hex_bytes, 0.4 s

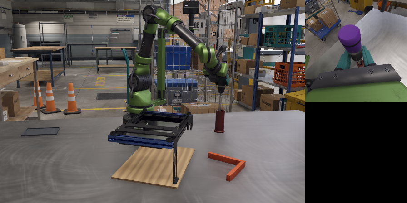R 306 200 1269, 46 57 68, 83 0 -56, 36. Camera 431, 0 22 97, 100 0 0

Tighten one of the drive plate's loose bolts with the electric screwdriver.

A028076677ED804819B84
